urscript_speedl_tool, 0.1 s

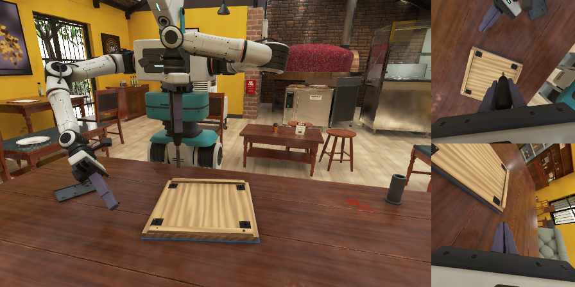R -286 370 574, 64 54 -55, -3 -70 -72, 2. L -122 185 723, 0 100 0, -43 0 90, 30. Base. Camera 440, 0 31 95, 100 -1 0

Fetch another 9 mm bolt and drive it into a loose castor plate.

speedl(in_tool([-0.156, -0.051, -0.137, 0.52, -0.80, -0.77]), a=5) # right
rq_move(254) # right
speedl(in_tool([0.000, 0.000, 0.000, 0.00, 0.00, 0.00]), a=5) # left
rq_move(255) # left
set_base([0.000, 0.000, 0.00])
